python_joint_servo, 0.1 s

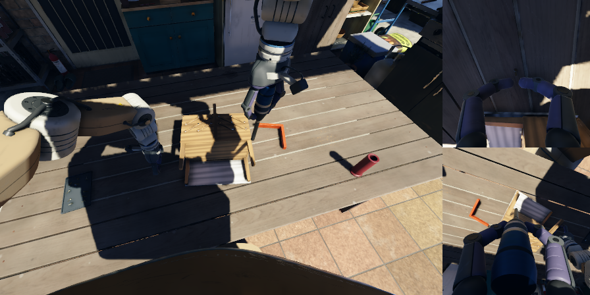R joints 123 0 -118 78 -69 38 47, 427 -96 346, 0 0 -100, -50 87 0, 23, tips 0 -21 145, 0 19 145. L joints 74 9 -120 45 -57 8 -40, 455 250 21, -1 5 -100, 99 11 -1, 7, tips 0 12 130, 0 -12 130. Torso joints 578. Base. Head 0 55. Camera 91 1 676, 57 0 -82, 0 -100 0
right.servo_j([2.149, -0.009, -2.064, 1.356, -1.211, 0.659, 0.820])
right.gripper.move(0.023)
right.move_thumb(0.000, -0.021, 0.145)
right.move_index(0.000, 0.019, 0.145)
left.servo_j([1.294, 0.163, -2.100, 0.790, -0.996, 0.147, -0.705])
left.gripper.move(0.007)
left.move_thumb(0.000, 0.012, 0.130)
left.move_index(0.000, -0.012, 0.130)
torso.move(0.578)
base.move(0.000, 0.000, 0.000)
head.move(0.000, 0.959)

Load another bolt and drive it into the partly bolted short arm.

right.servo_j([2.151, -0.008, -2.063, 1.356, -1.212, 0.660, 0.819])
right.gripper.move(0.008)
right.move_thumb(0.000, 0.000, 0.136)
right.move_index(0.000, -0.011, 0.130)
left.servo_j([1.235, 0.025, -2.178, 0.563, -1.037, 0.204, -0.680])
